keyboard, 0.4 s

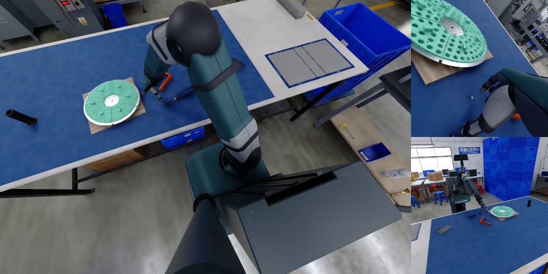R -279 632 497, 8 99 -8, -70 11 70, 48, tips 15 2 124, 15 88 123, 6 43 74. Base. Camera 676, 0 93 36, 100 0 0

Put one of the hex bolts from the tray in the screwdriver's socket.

> a10 f12 w13 i4 e1 j4 x26 thumb 1 16 -14 index 2 -13 -5
